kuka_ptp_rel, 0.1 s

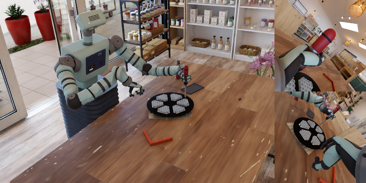R joints 67 47 -42 113 90 -89 47, 503 -59 165, 0 0 -100, 64 77 0, 18, tips 14 18 91, 14 60 92, 5 36 62. L joints 47 26 8 66 122 -68 34, 665 195 200, -1 -100 4, -100 1 -2, 0, tips 30 -55 86, 16 -30 60, 4 -29 59. Torso joints 189. Base. Camera 1446 -1197 1007, -56 68 -48, 79 60 -7

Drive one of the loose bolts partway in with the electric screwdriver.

R: GRIP(18.2)
L: PTP_REL {A1 -0.03, A2 -0.07, A3 0.03, A4 -0.12, A5 0.04, A6 -0.05, A7 -0.17}
